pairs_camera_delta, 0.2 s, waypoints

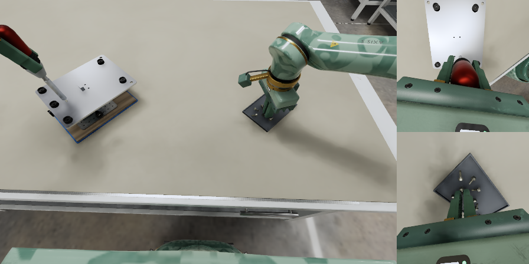R 204 -59 539, 9 49 87, -20 -84 50, 6. L -344 -149 378, 23 35 91, 56 71 -42, 36. Base. Camera 455, 0 -51 -86

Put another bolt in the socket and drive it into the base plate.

R: position x=-2 y=+2 z=+2 rotation rx=+0.1 ry=+0.0 rz=+0.0 grip=+10 | L: position x=+0 y=-1 z=-1 grip=-36 | base forward=+0 left=-1 turn_left=+0.0
